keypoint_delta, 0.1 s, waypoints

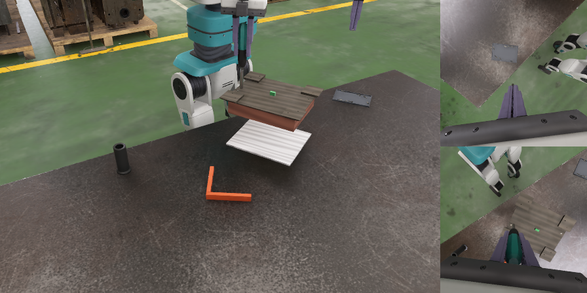R 69 476 1150, 0 100 0, 98 0 -21, 27. L 539 540 1556, 0 100 1, -99 0 16, 2. Base. Camera 802, 0 59 81, 100 0 0

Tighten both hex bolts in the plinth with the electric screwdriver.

R501499500514500470484500531 L500500501504501499495501501 B500500500
